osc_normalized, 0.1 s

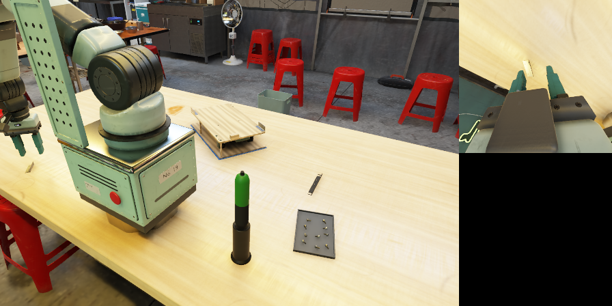R -40 469 63, 2 4 -100, 74 -67 -1, 44. Camera -430 -567 579, 72 46 -51, 54 -84 -1

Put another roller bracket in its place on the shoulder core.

[-0.025, 0.007, -0.042, -0.019, 0.010, -0.009, 0.06]
